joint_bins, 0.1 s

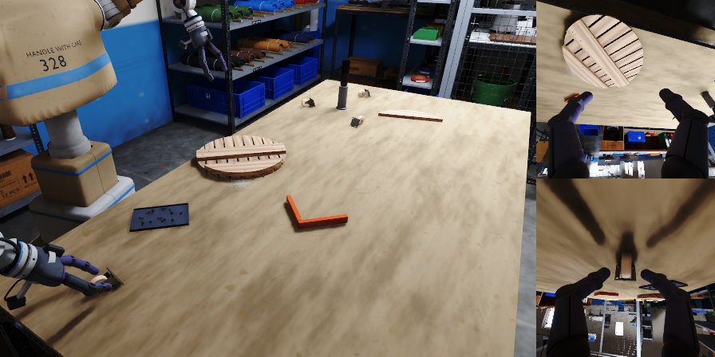R joints 76 59 -121 53 -15 49 -37, 461 -458 35, 34 58 -74, -86 50 0, 45, tips 0 -31 146, 0 30 147. L joints 128 41 -113 123 -73 -1 80, 433 269 266, 42 0 -91, 0 100 1, 99, tips 0 58 146, 0 -58 147. Torso joints 487. Base. Camera 957 -894 606, -25 82 -51, 96 28 0

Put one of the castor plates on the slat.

126 127 129 127 129 127 129 90 128 128 128 128 128 128 128 128 128 128 128 128 128 202 128 128 128 128 128 128 128 128 128 128
